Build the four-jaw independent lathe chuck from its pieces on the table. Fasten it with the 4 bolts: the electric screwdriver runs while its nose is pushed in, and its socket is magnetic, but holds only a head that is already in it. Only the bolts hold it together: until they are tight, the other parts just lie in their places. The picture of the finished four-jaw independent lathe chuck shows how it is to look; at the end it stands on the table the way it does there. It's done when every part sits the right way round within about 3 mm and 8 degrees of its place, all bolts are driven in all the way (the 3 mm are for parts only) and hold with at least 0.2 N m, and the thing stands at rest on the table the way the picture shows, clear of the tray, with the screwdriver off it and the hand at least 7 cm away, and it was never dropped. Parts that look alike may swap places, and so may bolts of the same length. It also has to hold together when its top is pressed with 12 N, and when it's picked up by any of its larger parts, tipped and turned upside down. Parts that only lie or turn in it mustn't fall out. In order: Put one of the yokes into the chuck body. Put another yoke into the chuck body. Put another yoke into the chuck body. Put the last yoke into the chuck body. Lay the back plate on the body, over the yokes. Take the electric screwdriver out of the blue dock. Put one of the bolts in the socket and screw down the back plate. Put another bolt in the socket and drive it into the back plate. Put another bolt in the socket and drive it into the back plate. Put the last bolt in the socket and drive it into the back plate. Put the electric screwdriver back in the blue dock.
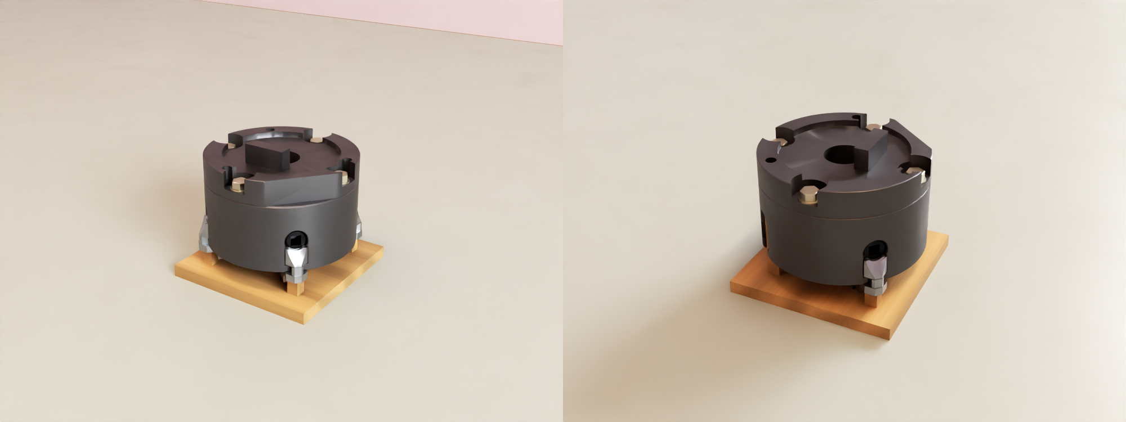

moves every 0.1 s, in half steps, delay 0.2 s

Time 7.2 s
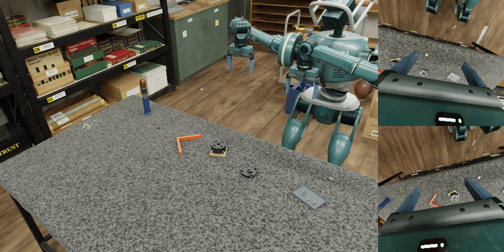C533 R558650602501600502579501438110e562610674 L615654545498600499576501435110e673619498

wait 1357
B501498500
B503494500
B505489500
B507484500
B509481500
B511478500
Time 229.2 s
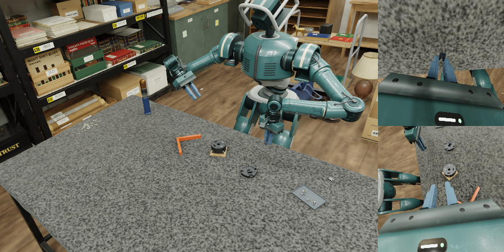C533 R502667566556570456434506425021e476668655 L583709530497600504446495584013e657658509

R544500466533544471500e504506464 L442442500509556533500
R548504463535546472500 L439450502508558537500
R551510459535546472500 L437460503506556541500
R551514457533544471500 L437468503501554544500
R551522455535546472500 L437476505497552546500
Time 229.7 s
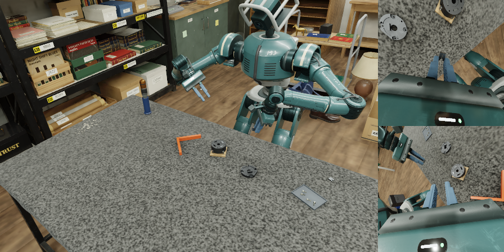C533 R514665556555570455417547471020e476667645 L566689530472593524506477597014e655654508

R551530455535546472500 L439484506495550548500
R555540456533546471500 L439496508493546548500
R557550456533544473500 L441508510491540545500
R550552461528536479500 L457516511495526530500
R542552468520526484500 L473520509497512514500
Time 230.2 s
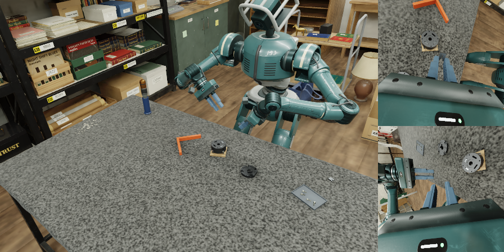C533 R528674544554570454432569524020e480671634 L549686531449576540557495582013e651660508

R530544479511514491500 L487514507
R519530488
R511516493
R502506498
hold
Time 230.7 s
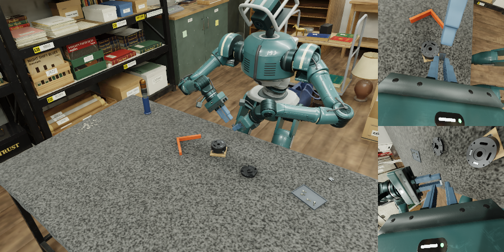C533 R537686537554571455444571544020e486677628 L543689533445572542564503577013e647664510

L500500500
hold
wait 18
R500500500500500500493
R502502498
R507508495500500500496
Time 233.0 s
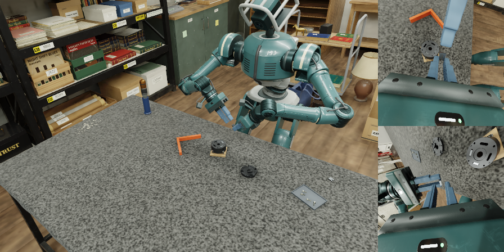C533 R537686537554571455444571544020e486677628 L543689533445572542564503577013e647664510

R511512493
R513514491498500498500
R511514491
R509512493
R507506495
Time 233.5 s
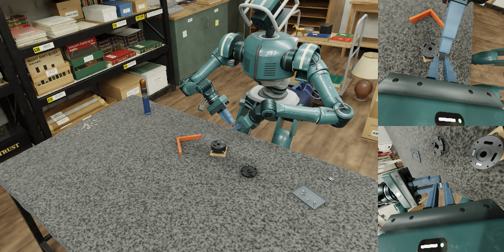C533 R540689536555570454445571543013e487678628 L543689533445572542564503577013e647664510

R502502498
hold
R498500500500500500487
hold
R500500500
hold
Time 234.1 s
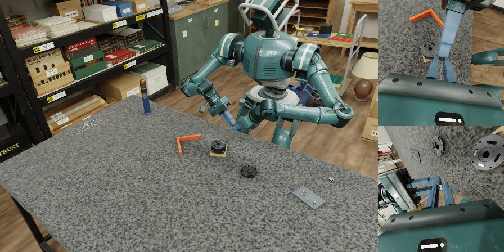C533 R541690535555570454445571543013e488679627 L543689533445572542564503577013e647664510

hold
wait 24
L500500500500500500514
hold
L500500500500500500513
L500498500
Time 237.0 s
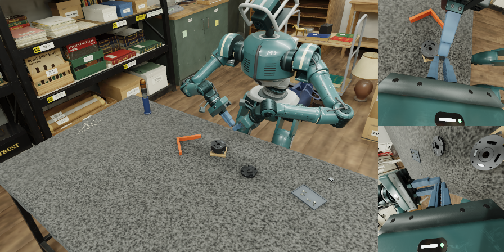C533 R541690535555570454445571543003e488679627 L543689533445572542564504577013e647664510

L502496498
L511486491
L522474482500500500504
R493492505e502502504 L542470468496502498500
R485486512 L561476458489506493500
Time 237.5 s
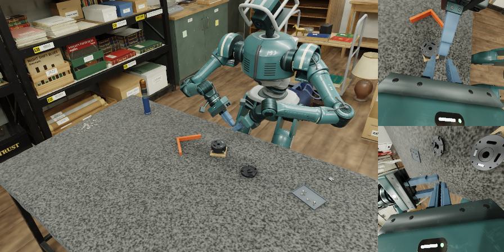C533 R541690535555570454445571543003e488679627 L544688532445572542564503577026e648664509

R470490517497486512500 L576484452483508490500
R456500515493468527500 L588492445479510488500
R453514507492454533500 L592500445479512488500
R454524499490448537500 L592508445479514488500
R458532494490444537500 L594516444481514486500
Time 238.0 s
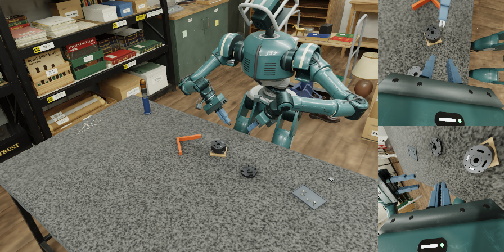C533 R536688537553573457437568537003e485676628 L560682522451579537567507573030e661655510

R461536490492440535500 L596518444481512486500
R465542486495438532500 L594518444481512486500
R467546484495438530500 L592518443481512486500
R471552485495442526500 L590524445481512486500
R475554485498446522500 L592532447484514484500
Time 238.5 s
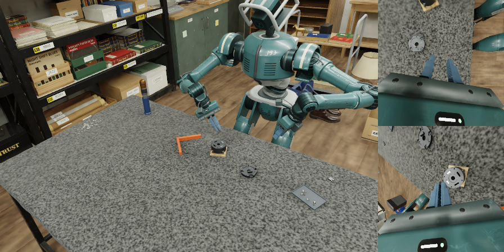C533 R523698536543588479410541484003e485668619 L588685505467591525578512562030e677647516

R483548490499462514500 L594536450484514484500
R492538495499484506500 L594538450484512484500
R498524500 L591540453484512484500
R500510500500500500500 L588544451484514484500
L584552451484514484500
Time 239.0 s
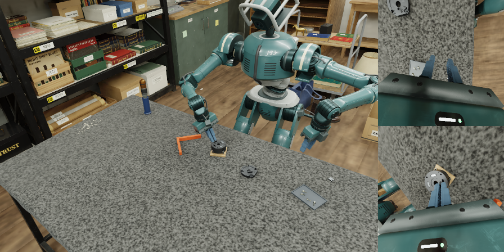C533 R518711533534594493418526449003e488666612 L613693491482598513586509550030e688641523

L577558454486512484500
R500498500 L564566463487510487500
L552570467491508489500
L532558479495506493500
L513540491
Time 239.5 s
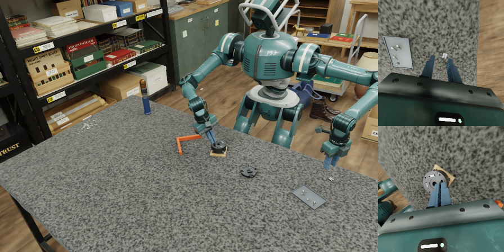C533 R518712533534594493418526449003e488667612 L634708480497600501593503538030e692638527

L502522498
hold
L500500500
hold
hold
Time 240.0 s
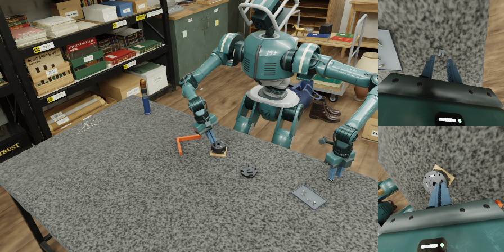C533 R518712533534594493418526449003e488667612 L639718477500600498594501535030e691641526

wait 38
L500500500500500500491
R500502500498500498500 L500504500
R502506502496500498500 L500510500
R502508502496500498500 L500518500
R500506500 L500524500
R500504498 L500524500
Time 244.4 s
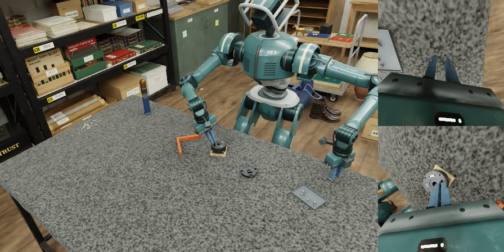C533 R518713534535593492419526448003e488667613 L639719477500600498594501535021e691641526

R498506498 L498518500
L498510500
R498506498 L500504500500500500479
R498506500497500506500
R500506500493500513500
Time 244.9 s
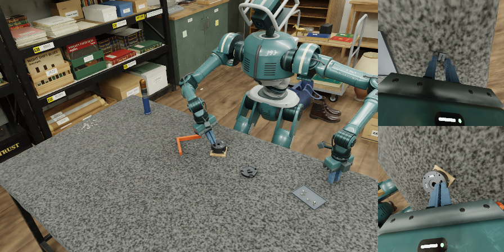C533 R518713533536593491419527448003e488668613 L638724477500600498594501535021e690643525

R502508502490502519500
R504508504488502523500
R504510504490500523500
R504504504494498521500
R502502504502500516500
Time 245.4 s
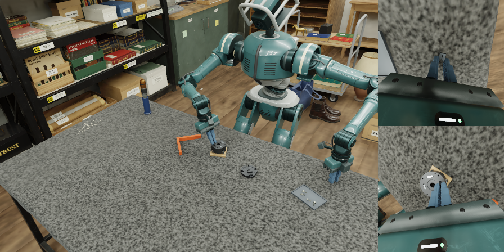C533 R518714533523596483416511447003e487668616 L639724477500600498594501535013e690643525

R502502502511500513500
R502504502517500512500
R502504500519500510500
R502504500517500508500
R500504500515500508500
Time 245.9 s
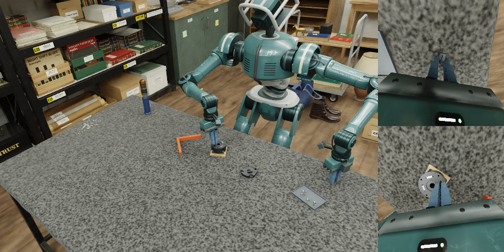C533 R518715533508599486415499447003e488666612 L639724477500600498594501535013e690643525

hold
hold
R500500502502500500500
hold
hold
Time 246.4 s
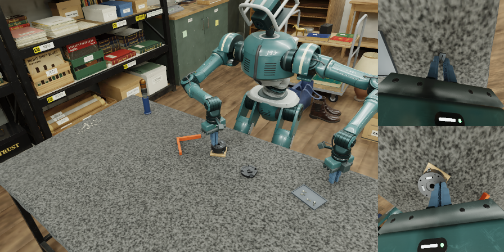C533 R518715533503600496415500447003e491664607 L639724477500600498594501535013e690643525

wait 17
R500504502
R500508502
R500508502
R500506502502500500515
R500504502500500500507
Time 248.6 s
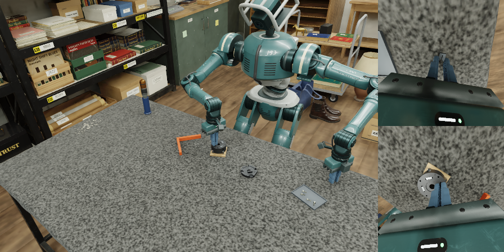C533 R518716533502600496415500447003e491664606 L639724477500600498594501535013e690643525

hold
R500498500
R500498500500500500489
hold
hold
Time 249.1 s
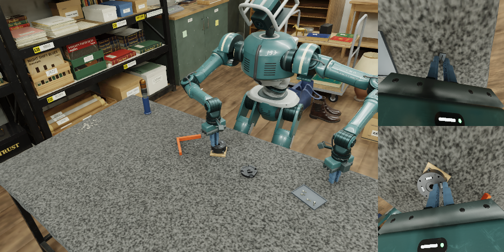C533 R518717534502600496415500447006e491664607 L639724477500600498594501535013e690643525

R500502498502500500500
R500504498
R500506500502500502500
R500506500502500502500
hold
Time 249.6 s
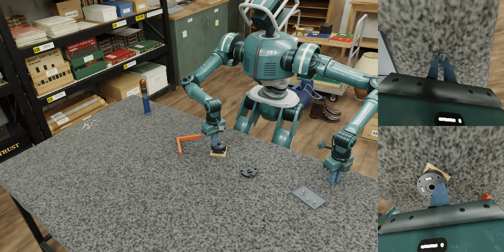C533 R518717533502600497415500447000e491664606 L639724477500600498594501535013e690643525

hold
hold
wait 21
R502502500
R502498500500500500514
R500496500500500500511
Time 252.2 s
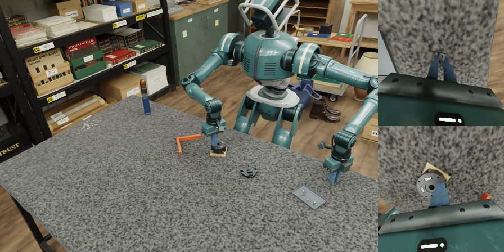C533 R518717533501600498415500447000e492664606 L639724477500600498594501535013e690643525

hold
hold
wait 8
R500504500
R500508500
hold
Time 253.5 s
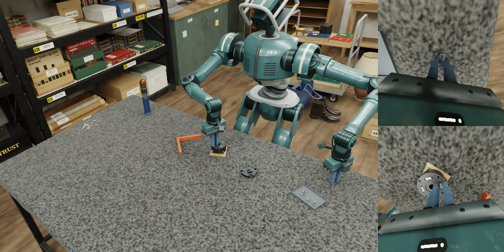C533 R518717533501600498415500447011e492664606 L639724477500600498594501535013e690643525

R500502500
R500502500500500500489
hold
hold
hold
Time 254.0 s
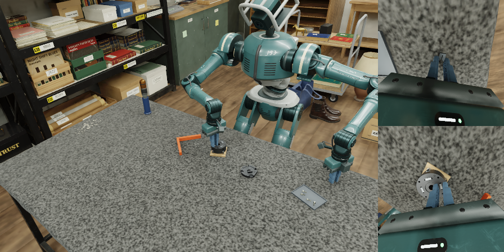C533 R518718534501600498415500447009e492664606 L639724477500600498594501535013e690643525

hold
hold
R502500500
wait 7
R500500500
R500498500
R500496500
R500492500
R498488500
R498486500
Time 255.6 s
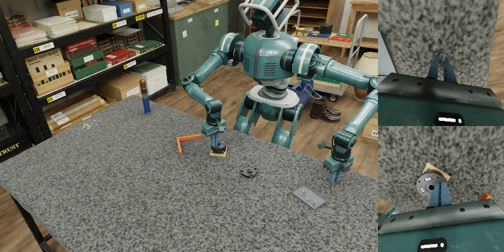C533 R518718533501600498415500447003e492664606 L639724477500600498594501535013e690643525

R498486500e502500498
R500484500
R500486498
R500488498
R500494500
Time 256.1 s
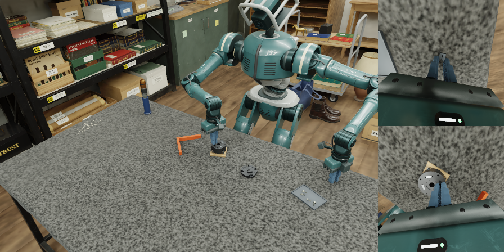C533 R518714533501600498415500447003e492663605 L639724477500600498594501535013e690643525

hold
hold
hold
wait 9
R500496500500502500500
R500488500500506498500
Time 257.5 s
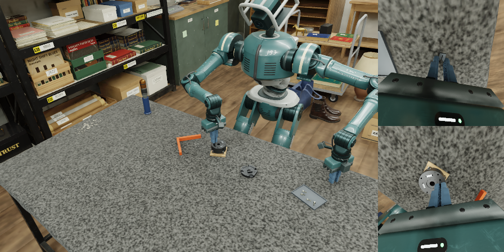C533 R518712533501600498415500447003e491663605 L639724477500600498594501535013e690643525

R502482502500520496500
R501482506499542492500
R501486510499556488500
R501490512500560484500
R501494512502562484500
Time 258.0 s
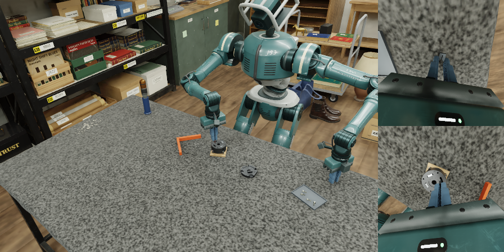C533 R518708534505600497405504468003e491663606 L639724477500600498594501535013e690643525

R502498514504562484500
R502500514506562485500
R503500512508560485500
R501502512508560483500
R501506514510562483500e502530522
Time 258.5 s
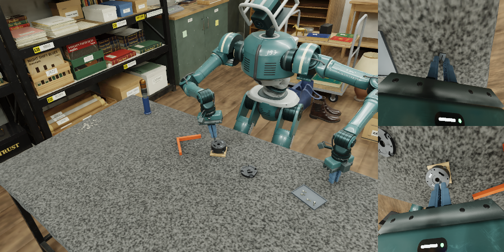C533 R518707538517598493405519526003e489667612 L639724477500600498594501535013e690643525

R503508512512560483500
R501510512514558481500
R499514510512550483500
R499518506507532491500
R502514502504516496500
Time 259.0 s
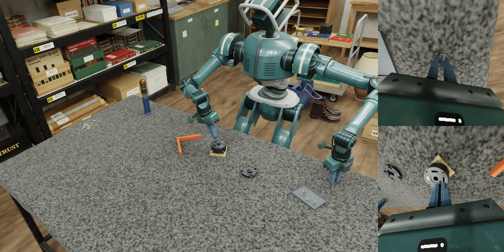C533 R518709542528596490435526571003e489674618 L639724477500600498594501535013e690643525

hold
R500502500
hold
hold
hold
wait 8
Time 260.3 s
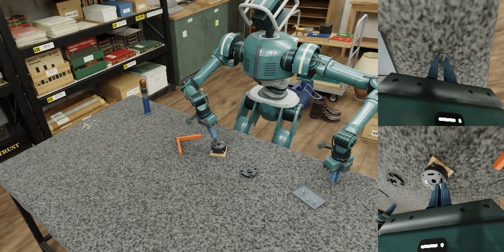C533 R518712543531595489448526582003e489677620 L639724477500600498594501535013e690643525

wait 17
R502502500498500498500
R502506502
R502508502
R500506500
R500504500
R500502502
R498502504
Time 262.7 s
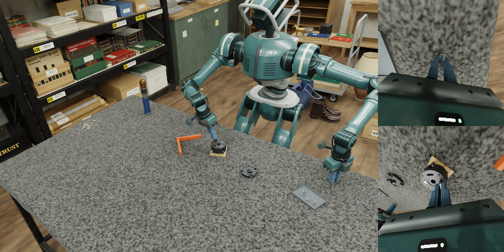C533 R518713543531594489448527581003e490677621 L639724477500600498594501535013e690643525

R498502502502500500500
R500502500508500505500
R500502498515500510500
R500500496521500514500
R503500494523500514500e509470455
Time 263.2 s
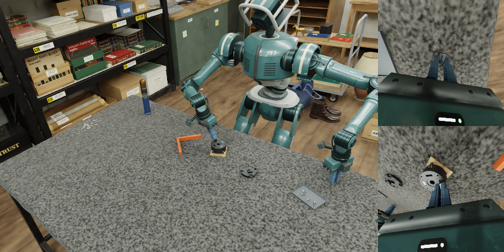C533 R518714543531595490448526582003e490677620 L639724477500600498594501535013e690643525

R503502494518500516500e502464462
R500502496512502517500e497464472
R500502498502502516500e491472489
R502502500492500515500
R504502502488500515500
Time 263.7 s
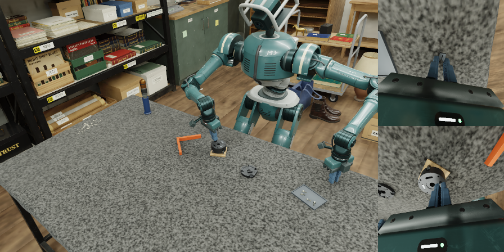C533 R518714543517598507446504584003e491669610 L639724477500600498594501535013e690643525

R504504502490500517500
R506504503490500517500
R506504503490500515500
hold
hold
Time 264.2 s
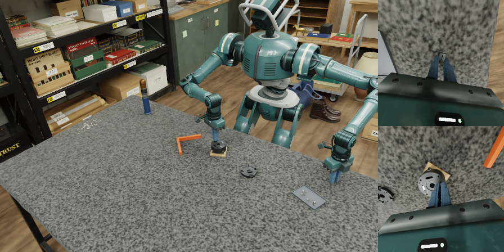C533 R518715543501600500447501585003e489667611 L639724477500600498594501535013e690643525

hold
hold
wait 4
R500506500
R500510500
hold
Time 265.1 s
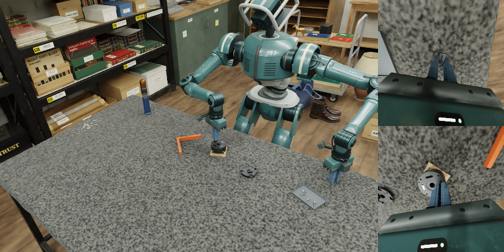C533 R518715543496600496447501585003e489668612 L639724477500600498594501535013e690643525

R500502500500500500514
R500498500500500500507
hold
hold
R500500500500500500489
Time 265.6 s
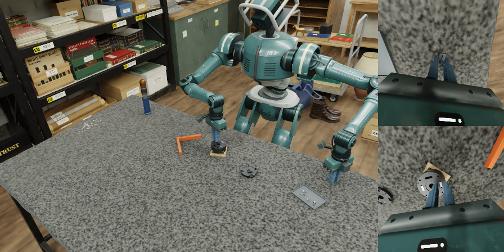C533 R518716543496600497447501585010e489668612 L639724477500600498594501535013e690643525

hold
hold
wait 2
R500502500
R498506500502500498500
R498508500
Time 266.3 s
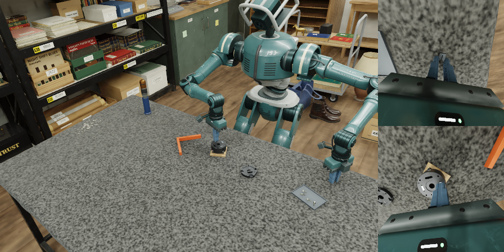C533 R518716543496600497447501585000e489668612 L639724477500600498594501535013e690643525

R500508498502500498500
R500506500502500498500
R500504500
hold
hold
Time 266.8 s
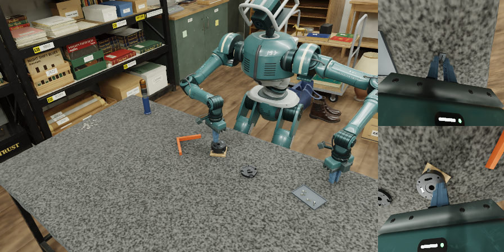C533 R518718543498600499447500585000e490668611 L639724477500600498594501535013e690643525

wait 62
R500494500 L500492500
R498482500500500500514 L500480500
R500464500498490498510 L496462504
R502450502496476496517 L487444509502498502500
R504450502493458493500 L470432519507494507500
R506456499489444491500 L450426531511490513500
